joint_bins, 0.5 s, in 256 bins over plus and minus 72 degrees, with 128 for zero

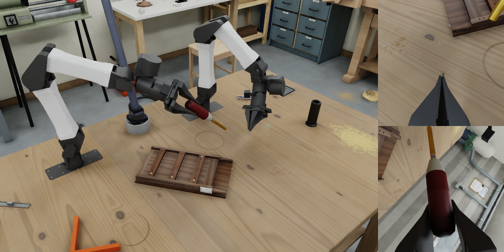R joints 57 -11 120 -1 108 49, 319 63 233, 75 59 -30, -29 70 65, 35. L joints -26 -2 133 37 51 82, 359 292 77, 42 -49 -77, -90 -33 -29, 2. Camera 1027 -464 782, -67 47 -58, 59 81 -2

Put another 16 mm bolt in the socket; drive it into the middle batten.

128 128 128 128 128 128 103 149 117 138 121 121 135 0
